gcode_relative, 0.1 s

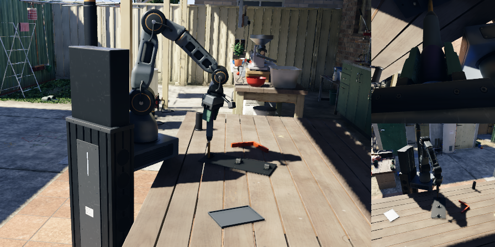R 272 -193 197, -1 21 -98, -100 -3 0, 35. Base. Camera -1045 -1083 571, 77 59 -25, 62 -79 3

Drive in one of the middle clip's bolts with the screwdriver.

G91 G1 X0.0 Y0.0 Z0.0 A0.0 B0.0 C0.0 S0.0
